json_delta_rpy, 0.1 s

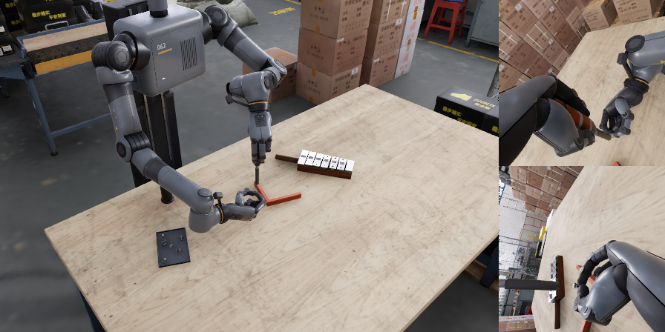R 548 -74 91, -32 94 8, 82 32 -47, 0, tips 18 40 107, 25 53 108, 6 45 64, -14 43 56. L 547 -69 239, -1 1 -100, -76 65 1, 21, tips 17 -26 123, 25 -63 125, 6 -65 124, -14 -43 56. Base. Camera 1245 -891 991, -53 60 -59, 75 66 -1

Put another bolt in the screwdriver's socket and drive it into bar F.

{"left": {"position": {"x": 0.8, "y": -3.4, "z": -4.5}, "rotation": {"roll": 0.3, "pitch": 0.3, "yaw": -0.1}, "grip": 0.07}}
